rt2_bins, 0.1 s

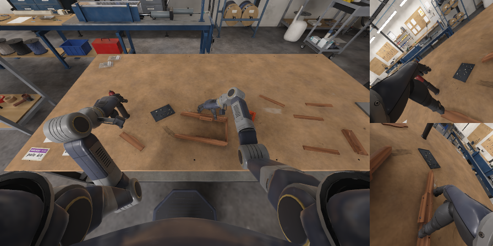R 610 -146 36, 0 0 -100, 46 89 0, 96, tips 15 -14 123, 24 103 125, 6 106 125, -10 40 66, -21 39 60. L 449 270 254, 34 0 -94, -94 0 -34, 96, tips 15 12 123, 21 -106 124, 4 -106 125, -13 -107 122, -28 -104 102. Base. Head 0 55. Camera 106 0 667, 57 0 -82, 0 -100 0

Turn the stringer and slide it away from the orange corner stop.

0 125 136 128 128 128 143 0 128 128 128 128 128 128 128 128 128 128 128 128 128 128 128 128 128 128 128 128 128 0 128 128 128 128 128 128 128 128 128 128 128 128 128 128 128 128 128 128 128 128
